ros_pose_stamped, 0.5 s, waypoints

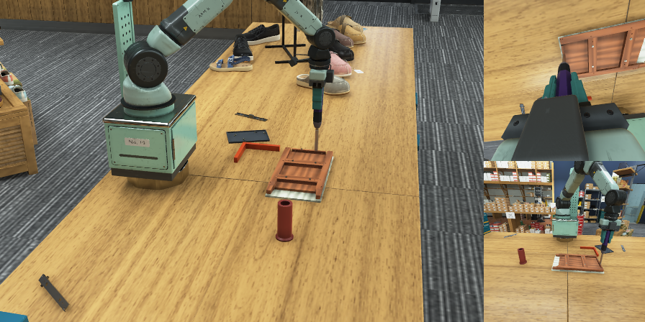R 474 243 193, 0 0 -100, -2 -100 0, 27. Camera 688 -1697 901, -21 88 -43, 97 23 -1
pose: {position: {x: 0.4739, y: 0.2429, z: 0.1933}, orientation: {x: -1.000, y: 0.009, z: 0.001, w: 0.000}}
gripper: {position: 0.0272}

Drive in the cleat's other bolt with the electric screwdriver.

pose: {position: {x: 0.4522, y: 0.2423, z: 0.1940}, orientation: {x: -0.998, y: 0.008, z: -0.062, w: 0.001}}
gripper: {position: 0.0000}
